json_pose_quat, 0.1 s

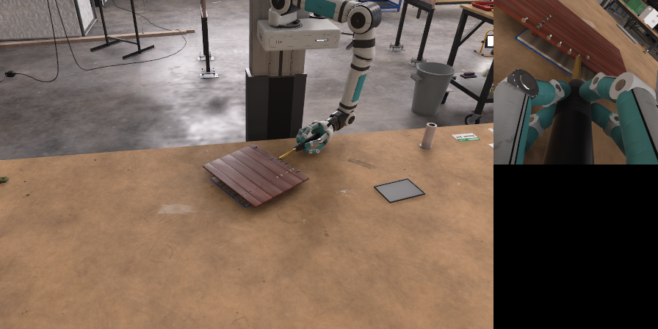R 443 10 54, 51 -84 -19, -84 -44 -30, 26, tips 0 -22 145, 19 -7 144, 12 16 145, -12 18 145, -22 -7 145. Base. Camera 1743 -397 864, -82 11 -56, 14 99 0
{"arm": {"position": [0.443, 0.010, 0.054], "rotation": [0.222, 0.604, -0.480, 0.596], "gripper": 0.026, "thumb": [0.000, -0.022, 0.145], "index": [0.019, -0.007, 0.144], "middle": [0.012, 0.016, 0.145], "ring": [-0.012, 0.018, 0.145], "little": [-0.022, -0.007, 0.145]}, "base": [0.000, 0.000, 0.000]}

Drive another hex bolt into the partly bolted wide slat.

{"arm": {"position": [0.445, 0.006, 0.052], "rotation": [0.220, 0.606, -0.481, 0.594], "gripper": 0.011, "thumb": [-0.002, 0.000, 0.131], "index": [-0.001, -0.007, 0.133], "middle": [0.003, 0.002, 0.136], "ring": [-0.003, -0.014, 0.124], "little": [0.011, 0.006, 0.118]}}
